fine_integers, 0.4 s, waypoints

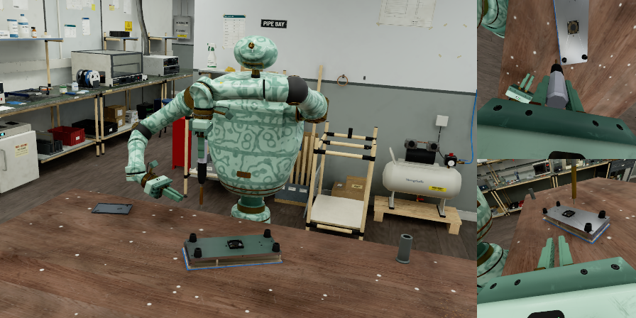R 356 -190 891, 15 95 -29, 99 -14 5, 10. L 437 -68 1104, 0 1 -100, 99 17 0, 29. Base. Camera 1757 454 1515, -92 -27 -29, -30 95 5
35639,-19002,89114,-15230,-13771,-11877,1021,43678,-6805,110355,-20180,-23995,-27,2921,0,0,0

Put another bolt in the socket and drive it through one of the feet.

33616,-27747,88474,-17531,-18049,-9012,1021,51898,-3804,107691,-14568,-27840,-104,1921,4,27,0
